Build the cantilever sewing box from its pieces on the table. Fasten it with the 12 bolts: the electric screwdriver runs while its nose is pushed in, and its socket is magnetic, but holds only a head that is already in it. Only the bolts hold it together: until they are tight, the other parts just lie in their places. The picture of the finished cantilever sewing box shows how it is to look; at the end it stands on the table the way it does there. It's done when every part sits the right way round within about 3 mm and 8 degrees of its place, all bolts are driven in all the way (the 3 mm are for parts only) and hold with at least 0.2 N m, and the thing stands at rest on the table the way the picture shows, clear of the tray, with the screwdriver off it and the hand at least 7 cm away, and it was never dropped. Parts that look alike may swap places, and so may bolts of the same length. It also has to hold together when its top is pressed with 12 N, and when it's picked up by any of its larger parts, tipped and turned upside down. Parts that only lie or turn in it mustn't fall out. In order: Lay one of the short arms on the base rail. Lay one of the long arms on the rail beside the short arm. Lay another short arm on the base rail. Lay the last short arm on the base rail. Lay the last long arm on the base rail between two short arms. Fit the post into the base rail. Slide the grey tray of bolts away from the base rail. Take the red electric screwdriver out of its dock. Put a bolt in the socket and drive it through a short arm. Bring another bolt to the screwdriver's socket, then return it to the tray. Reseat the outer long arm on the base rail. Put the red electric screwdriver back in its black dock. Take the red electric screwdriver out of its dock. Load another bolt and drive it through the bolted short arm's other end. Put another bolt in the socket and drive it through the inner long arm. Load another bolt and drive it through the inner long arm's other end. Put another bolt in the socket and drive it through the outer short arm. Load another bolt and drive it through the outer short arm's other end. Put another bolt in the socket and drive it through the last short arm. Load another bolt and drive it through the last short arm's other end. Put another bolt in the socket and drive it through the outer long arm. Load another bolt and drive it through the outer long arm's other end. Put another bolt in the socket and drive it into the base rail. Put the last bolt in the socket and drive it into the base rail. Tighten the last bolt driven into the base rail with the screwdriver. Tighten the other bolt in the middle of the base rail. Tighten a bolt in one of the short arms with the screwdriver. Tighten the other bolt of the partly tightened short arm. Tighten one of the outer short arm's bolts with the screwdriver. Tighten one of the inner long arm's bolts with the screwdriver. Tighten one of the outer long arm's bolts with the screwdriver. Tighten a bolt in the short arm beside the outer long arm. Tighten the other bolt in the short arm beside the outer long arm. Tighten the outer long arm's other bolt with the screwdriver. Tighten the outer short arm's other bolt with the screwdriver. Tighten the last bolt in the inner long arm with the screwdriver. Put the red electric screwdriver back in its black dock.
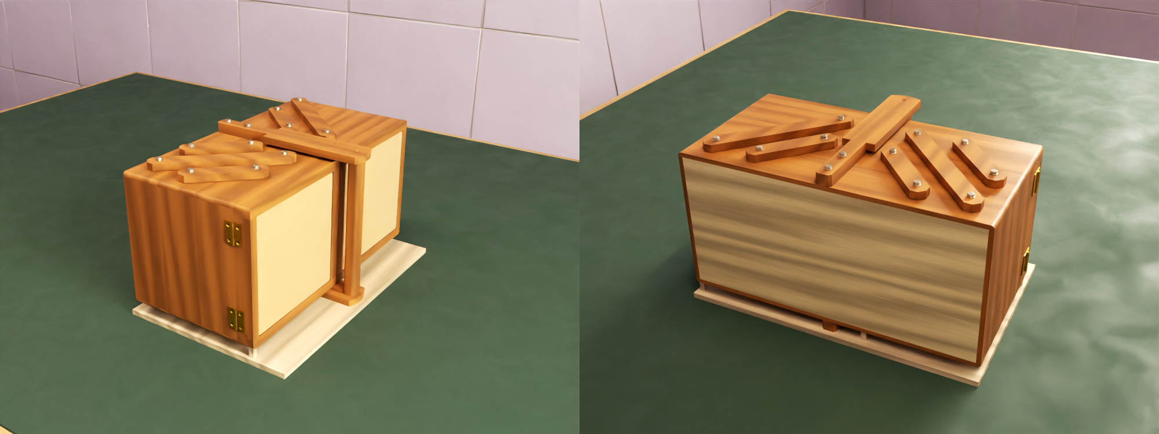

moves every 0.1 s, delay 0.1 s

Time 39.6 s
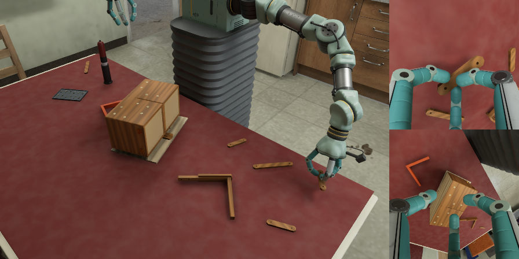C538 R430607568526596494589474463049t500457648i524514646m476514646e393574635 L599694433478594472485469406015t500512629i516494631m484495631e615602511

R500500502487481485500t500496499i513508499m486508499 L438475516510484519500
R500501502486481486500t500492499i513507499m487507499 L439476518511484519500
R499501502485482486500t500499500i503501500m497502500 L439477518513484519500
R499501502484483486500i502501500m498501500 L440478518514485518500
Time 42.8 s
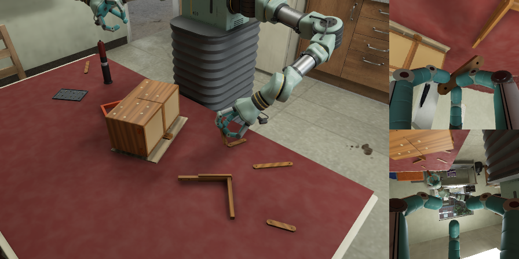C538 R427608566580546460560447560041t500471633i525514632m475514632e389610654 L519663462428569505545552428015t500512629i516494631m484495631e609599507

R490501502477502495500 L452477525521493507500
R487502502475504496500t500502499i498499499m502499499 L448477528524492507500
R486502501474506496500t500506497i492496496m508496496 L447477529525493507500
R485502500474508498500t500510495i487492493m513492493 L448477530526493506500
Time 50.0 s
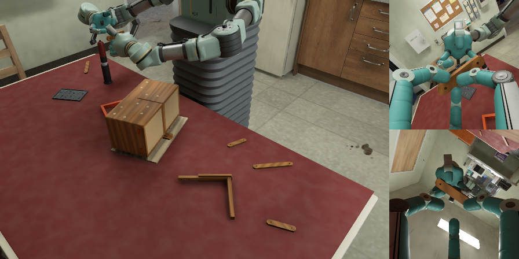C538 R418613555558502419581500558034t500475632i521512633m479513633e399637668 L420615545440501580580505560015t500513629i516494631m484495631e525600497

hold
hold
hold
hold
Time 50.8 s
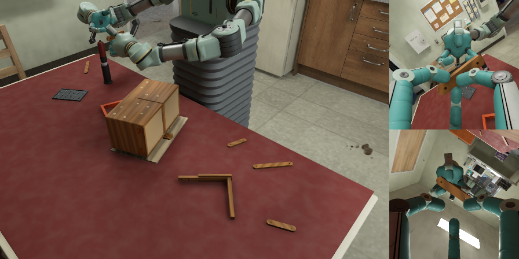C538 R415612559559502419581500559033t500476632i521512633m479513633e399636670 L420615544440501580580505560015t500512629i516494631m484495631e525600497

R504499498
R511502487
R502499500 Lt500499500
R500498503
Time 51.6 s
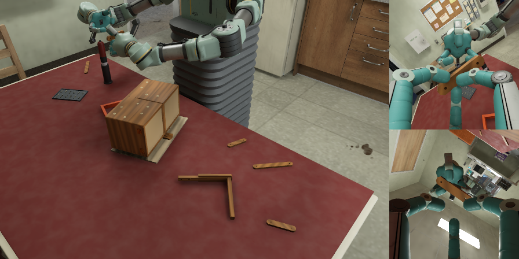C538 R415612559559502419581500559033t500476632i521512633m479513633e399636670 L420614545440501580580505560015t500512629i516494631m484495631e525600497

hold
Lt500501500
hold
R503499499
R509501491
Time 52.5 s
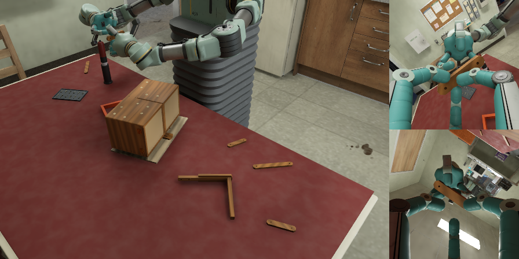C538 R417613556559502419581500559033t500476632i521512633m479513633e399637667 L420615545440501580580505560015t500513629i516494631m484495631e525600497

hold
hold
hold
hold
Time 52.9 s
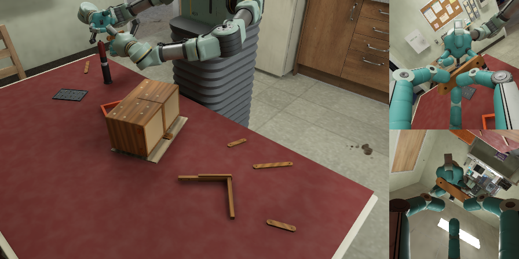C538 R416612558559502419581500559033t500476632i521512633m479513633e399636670 L420614545440501580580505560015t500512629i516494631m484495631e525600497

Lt500501500
hold
R504499498
R514502485
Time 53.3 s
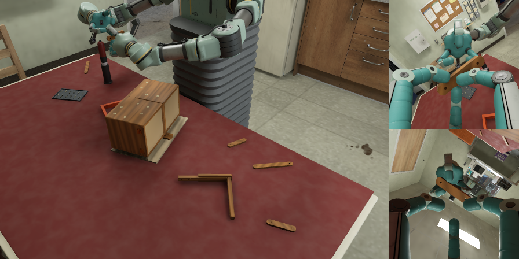C538 R416612558559502419581500559033t500476632i521512633m479513633e399636669 L420614545440501580580505560015t500513629i516494631m484495631e525600497

R526505472500501500500
R501498501500500500500 Lt500499500
R494496510
hold
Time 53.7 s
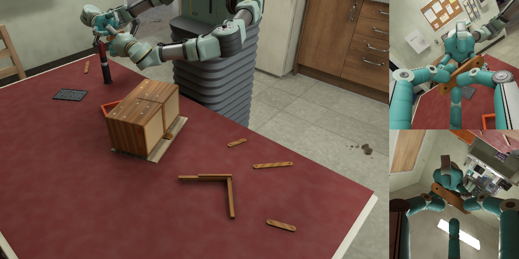C538 R419613554559502419581500559033t500476632i521512633m479513633e399638665 L420615544440501580580505560015t500513629i516494631m484495631e525600497

hold
hold
hold
hold
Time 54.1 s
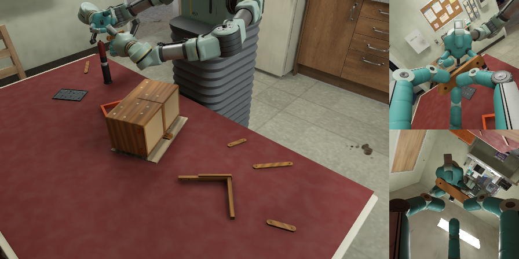C538 R416613558559502419581500559033t500476632i521512633m479513633e399636669 L420614545440501580580505560015t500512629i516494631m484495631e525600497

Lt500501500
hold
R503499499
R512501488
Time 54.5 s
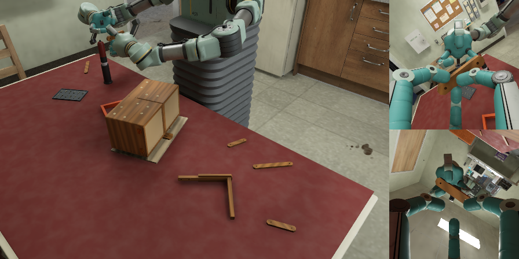C538 R416613558559502419581500559033t500476632i521512633m479513633e399636669 L420615545440501580580505560015t500513629i516494631m484495631e525600497

R523504474500501500500 Lt500499500
R527504470
R496497507500500500500
hold
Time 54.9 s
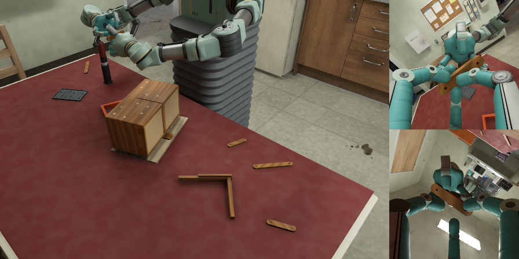C538 R421614551558501419581500558033t500476632i521512633m479513633e399638665 L420614545440501580580505560015t500512629i516494631m484495631e525600497

R482494524
hold
hold
hold
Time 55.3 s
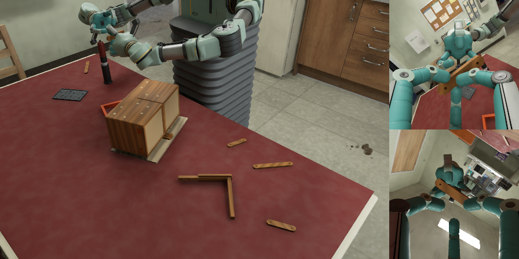C538 R417613557558501419581500558033t500476632i521512633m479513633e399636669 L420614545440501580580505560015t500512629i516494631m484495631e525600497

Lt500501500
hold
R504499499
R515501488
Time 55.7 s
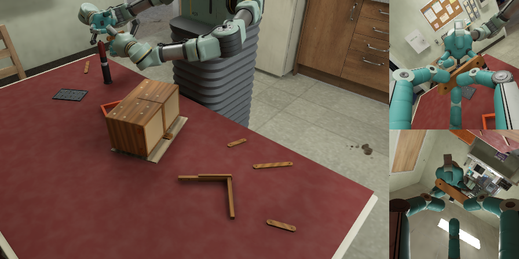C538 R416613557559502419581500559033t500476632i521512633m479513633e399636669 L420615544440501580580505560015t500513629i516494631m484495631e525600497

R526503477t500504500i496498500m504498500
R501498501t500502500i497498499m503498499 Lt500499500
R493497508t500503498i495497497m506497497
Rt500505497i493496495m508495495
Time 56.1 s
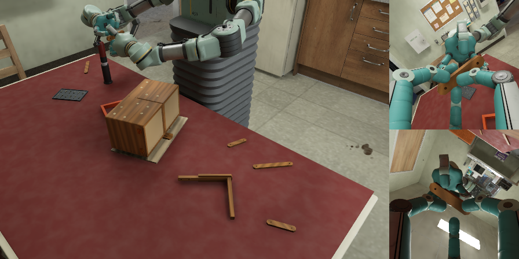C538 R418613555558502419581500558026t500479632i518510632m482511632e399637667 L420615544440501580580505560015t500512629i516494631m484495631e525600497

hold
Ri495497498m504497498
Rt500498503i504502504m496503504
Rt500497503
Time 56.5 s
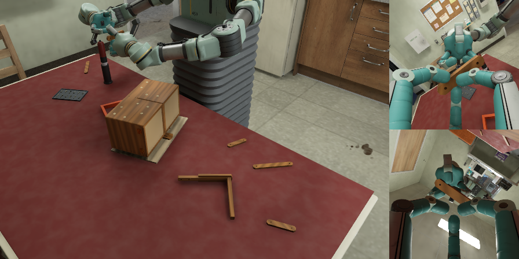C538 R417613557558501419581500558014t500483630i512507628m488507628e399636668 L420614545440501580580505560015t500512629i516494631m484495631e525600497

Lt500501500
hold
Rm499500500
R510500493
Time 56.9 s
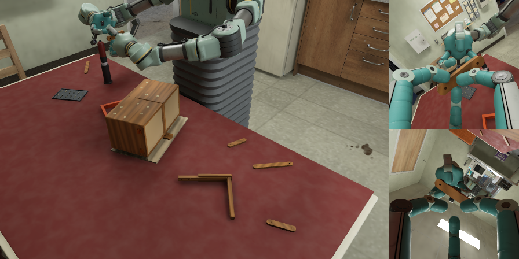C538 R417613557558501419581500558024t500480632i517510632m483510633e399636668 L420614545440501580580505560015t500513629i516494631m484495631e525600497

R523504479500501500500
R502498500500500500500t500501500i499500500m501499500 Lt500499500
R496497506t500503499i496498498m504498498
Rt500505498i494497497m506496497
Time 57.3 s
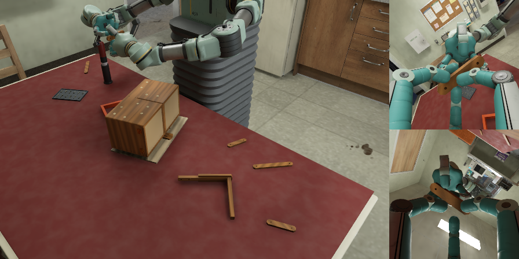C538 R420614554558501419581500558023t500480633i517510632m483510632e399637666 L420615545440501580580505560015t500513629i516494631m484495631e525600497

Ri494497497
Rt500504498i496498498m504498498
Rt500503499i497498499m503498499
Rt500504499i496497498m505498498
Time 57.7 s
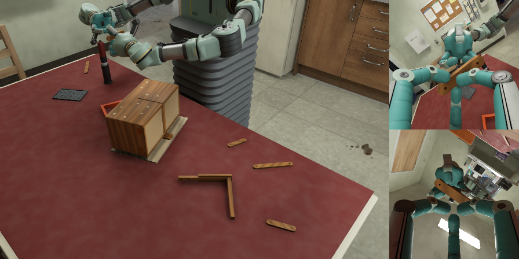C538 R417613557558501419581500558011t500486630i511507629m489506629e399636669 L420614545440501580580505560015t500512629i516494631m484495631e525600497

Rt500497502i504502503m496502503 Lt500501500
hold
R502499500
R512501489
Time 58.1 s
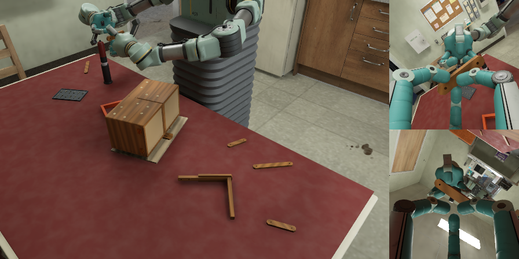C538 R417613556558501419581500558015t500484632i513508631m487507632e399636669 L420614545440501580580505560015t500513629i516494631m484495631e525600497

R524504476500501501500t500500501 Lt500499500
R527504474i500500501m500500501
R495497507500500500500
hold
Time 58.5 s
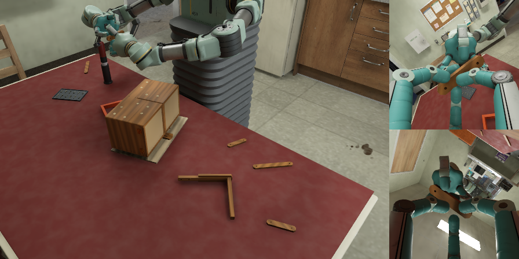C538 R422614551558502419581500558017t500483633i515508633m486508633e399637665 L420614545440501580580505560015t500512629i516494631m484495631e525600497

hold
hold
hold
hold
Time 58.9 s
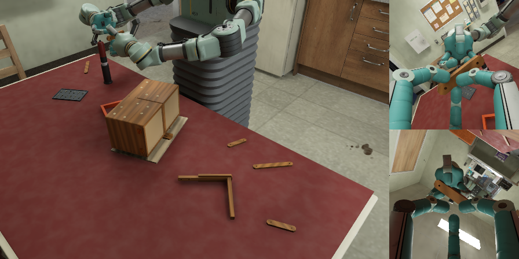C538 R417613556558501419581500558017t500484633i514508633m486508633e399636668 L420614545440501580580505560015t500512629i516494631m484495631e525600497

Lt500501500
hold
hold
R509499494
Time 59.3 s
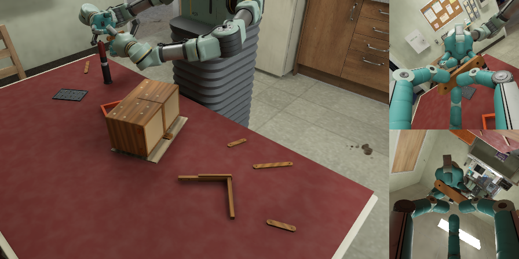C538 R417613556558501419581500558017t500483633i514508633m486508633e399636668 L420615544440501580580505560015t500513629i516494631m484495631e525600497

R520501482
R525502477500501500500 Lt500499500
R498498504500500500500
hold
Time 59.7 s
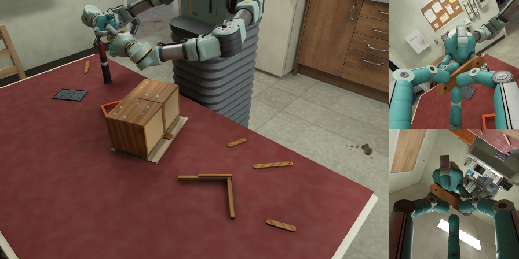C538 R422614551558501419581500558017t500484633i514508633m486508633e399637665 L420614545440501580580505560015t500513629i516494631m484495631e525600497

hold
R495497509
hold
hold
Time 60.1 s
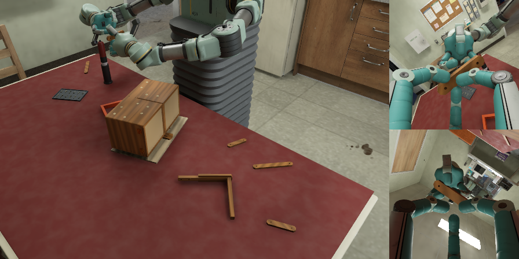C538 R418613556558501419581500558017t500484633i514508633m486508633e399636668 L420614545440501580580505560015t500512629i516494631m484495631e525600497

Lt500501500
hold
hold
R508500494
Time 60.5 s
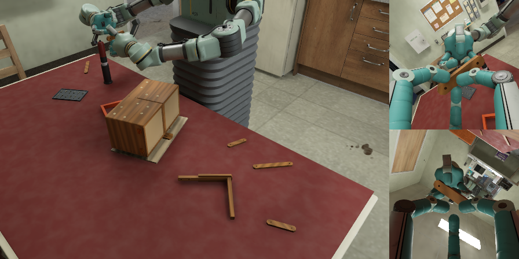C538 R418613555558501419581500558017t500484633i514508633m486508633e399636668 L420615544440501580580505560015t500513629i516494631m484495631e525600497

R518502483500501501500
R523503477 Lt500499500
R499498503500500500500
R491496512
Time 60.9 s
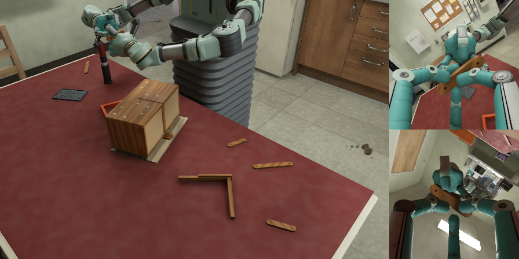C538 R422614551558502419582500558017t500484633i514508633m486508633e399637665 L420614545440501580580505560015t500513629i516494631m484495631e525600497

hold
hold
hold
hold
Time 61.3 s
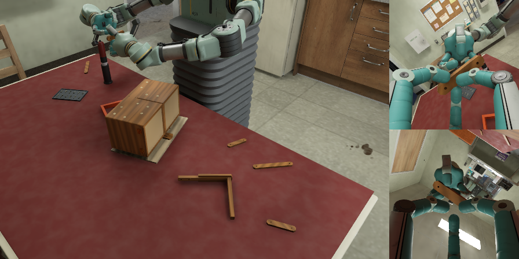C538 R418613555558501419581500558017t500484633i514508633m486508633e399636668 L420614545440501580580505560015t500512629i516494631m484495631e525600497

hold
Lt500501500
hold
R506499496
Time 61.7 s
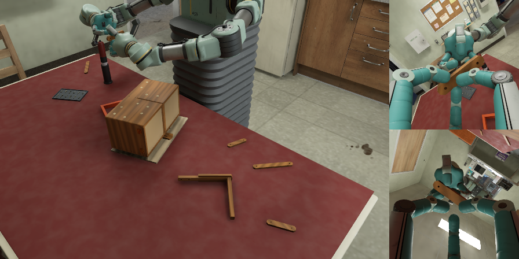C538 R418613555558501419581500558017t500484633i514508633m486508633e399636668 L420615545440501580580505560015t500513629i516494631m484495631e525600497

R516501486
R522502480500501501500 Lt500499500
R502499500500500500500
hold
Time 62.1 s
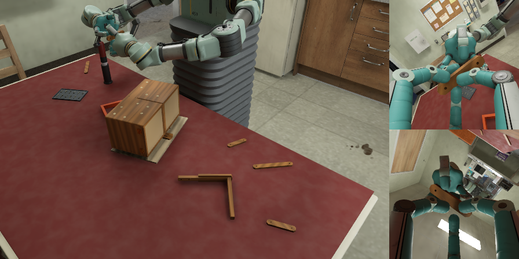C538 R422614551558501419581500558017t500484633i514508633m486508633e399637665 L420614545440501580580505560015t500513629i516494631m484495631e525600497

hold
hold
hold
hold
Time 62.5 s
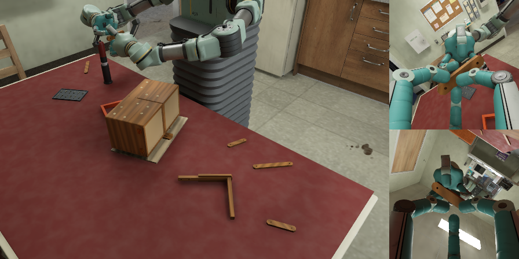C538 R419614554558501419581500558017t500484633i514508633m486508633e399636667 L420614545440501580580505560015t500512629i516494631m484495631e525600497

hold
Lt500501500
hold
R502498499
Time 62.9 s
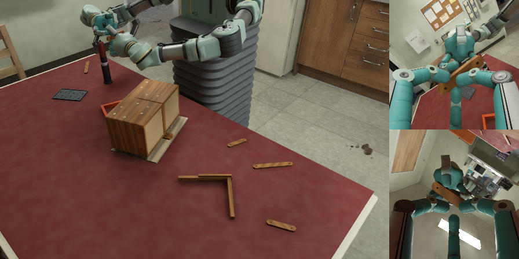C538 R419614554558501419581499558017t500484633i514508633m486508633e399636667 L420615544440501580580505560015t500512629i516494631m484495631e525600497

R510499492
R518500483500501501500
R519501482 Lt500499500
R499498503500500500500
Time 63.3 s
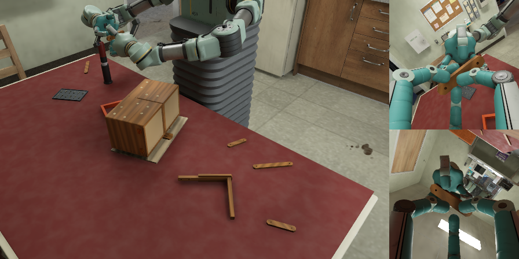C538 R421614551558501419581500558017t500484633i514508633m486508633e399637665 L420614545440501580580505560015t500513629i516494631m484495631e525600497

hold
Lm508501496
hold
hold
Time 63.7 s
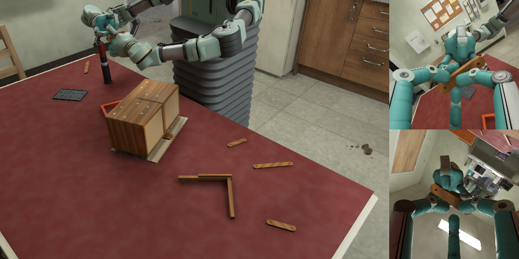C538 R420614553558501419581499558017t500484633i514508633m486508633e399636666 L420614545440501580580505560015t500512629i516494631m484495631e525600497

Lt500501500
hold
hold
hold
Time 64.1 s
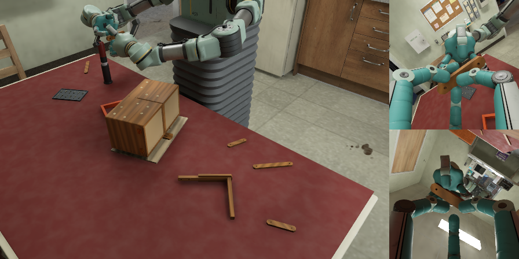C538 R420614553558501419581499558017t500484633i514508633m486508633e399636666 L420615544440501580580505560015t500513629i516494631m484495631e525600497

R507499496
R514500489500500501500
R516500486
hold
hold
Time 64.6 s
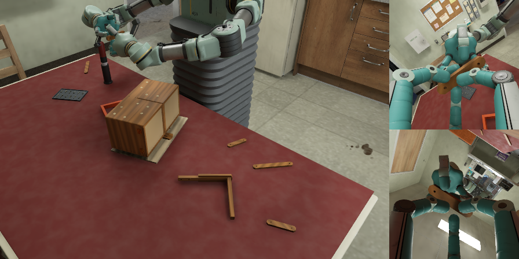C538 R422614551558501419581500558017t500484633i514508633m486508633e399637664 L420614545440501580580505560015t500513629i516494631m484495631e525600497

hold
Lt500500501
hold
R502499500
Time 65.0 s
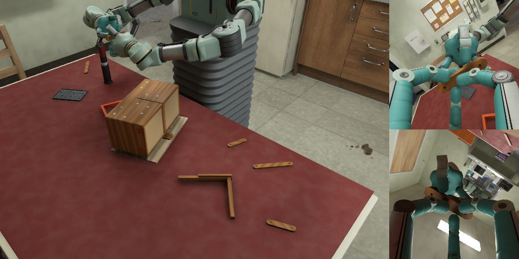C538 R424614549558502419581500558017t500484633i514508633m486508633e399637663 L420614544440501580580505560015t500513628i516494631m484494631e525600497

hold
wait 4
Rm501500499
Ri499500500
hold
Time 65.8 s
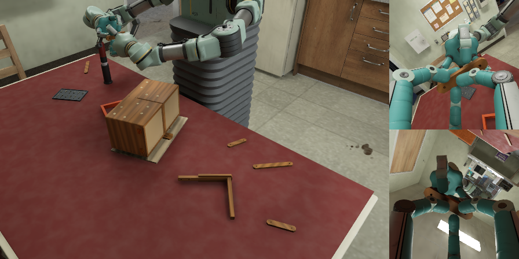C538 R424614549558502419581500558017t500484633i514508633m486508633e399637663 L420614545440501580580505560015t500512628i516493631m484494631e525600497

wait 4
Ri501500500
hold
hold
Ri501500501m501500500
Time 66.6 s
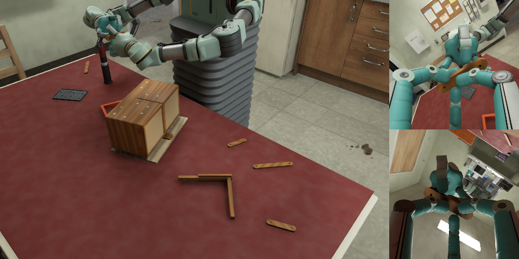C538 R424614549558502419581500558016t500484633i514508632m486508632e399637663 L420614545440501580580505560015t500512628i516494631m484494631e525600497

hold
hold
hold
Ri501501501
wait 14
Ri501502502
hold
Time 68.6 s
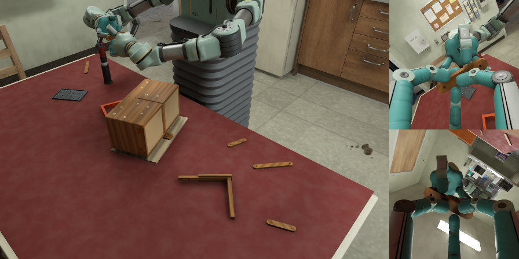C538 R424614549558502419581500558016t500484633i514508632m486508633e399637663 L420614545440501580580505560015t500512628i516494631m484494631e525600497

hold
Ri501501501
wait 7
Rm500499500
Ri501501500
hold
Rm500501500
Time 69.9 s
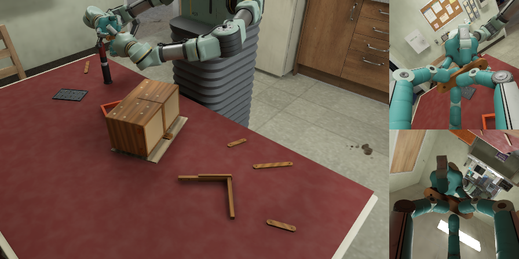C538 R424614549558502419581500558017t500484633i514508632m486508633e399637663 L420614545440501580580505560015t500512628i516494631m484494631e525600497

Rm500501500
hold
hold
Ri501500501
hold
hold
hold
hold
hold
hold
Ri500500501
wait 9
Ri501500500
hold
hold
hold
hold
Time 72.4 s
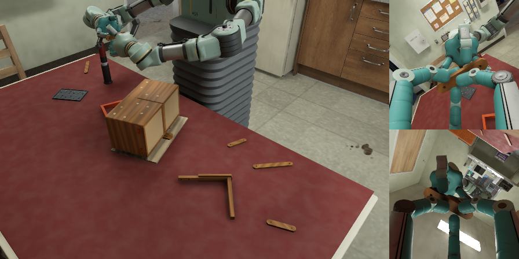C538 R424614549558502419581500558017t500483633i514508632m486508633e399637663 L420614545440501580580505560015t500512628i516494631m484494631e525600497

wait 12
Rt500498500i503502501m498501500
hold
R501498501t500497500i504502501m497501500
R500499501499502500500t500495500i507504501m495503500
R500499502498504501500t500497500i506503501m498501500
R501501501497509501500t500495500i508505500m496503500
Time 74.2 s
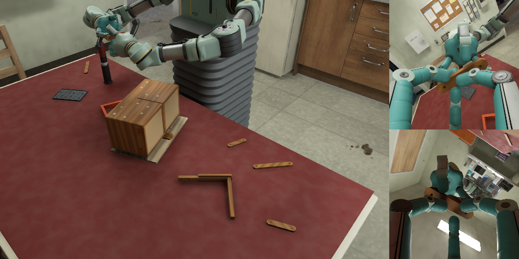C538 R423614549558501418582500558026t500479633i518510633m482510633e399637663 L420615545440501580580505560015t500512628i516494631m484494631e525600497

R503501501495513502500i504503500
R505501499495512502500i501501500
R507499497496509501500i498499500
R506498497497505501500m499500500
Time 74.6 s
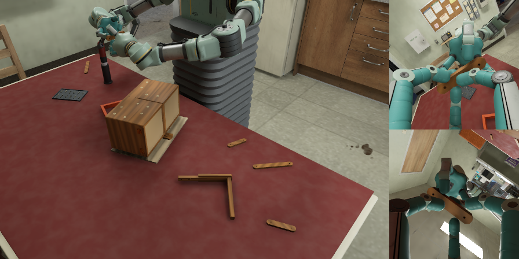C538 R424615549548499412587504548035t500475633i523514633m479512633e400638667 L420614545440501580580505560015t500512629i516494631m484494631e525600497

hold
hold
R502499500i499499499m501499499
R502499500t500501500i499499500m501500500
Rt500503500i497498500m503498500
